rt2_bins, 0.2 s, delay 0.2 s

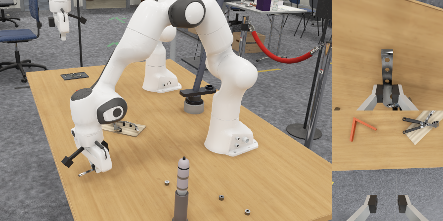R 583 -179 1128, 0 0 -100, 4 100 0, 33. L 597 397 799, -12 0 -99, 22 -97 -2, 13. Camera 855 1510 1522, -39 -83 -41, -91 41 4

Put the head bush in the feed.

0 118 94 114 128 128 117 158 114 101 143 124 126 87 255
